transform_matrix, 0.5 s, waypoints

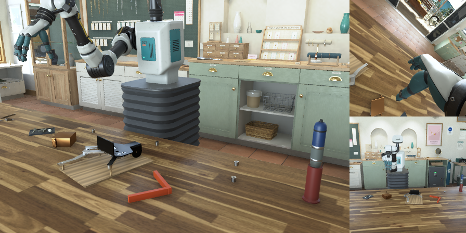R 600 -114 382, 0 0 -100, 100 0 0, 93, tips 15 -12 123, 19 106 124, 4 87 124, -13 94 123, -28 100 105. Base. Camera 1281 928 474, -81 -53 -27, -55 84 0
matrix: 0.001 1.000 -0.004 0.600 1.000 -0.001 0.001 -0.114 0.001 -0.004 -1.000 0.382; gripper: 0.093; thumb: 0.015 -0.012 0.123; index: 0.019 0.106 0.124; middle: 0.004 0.087 0.124; ring: -0.013 0.094 0.123; little: -0.028 0.100 0.105
base: 0.000 0.000 0.000

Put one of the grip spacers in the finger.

gripper: 0.072; index: 0.016 0.106 0.124; middle: 0.006 0.043 0.075; ring: -0.011 0.040 0.068; little: -0.021 0.040 0.062
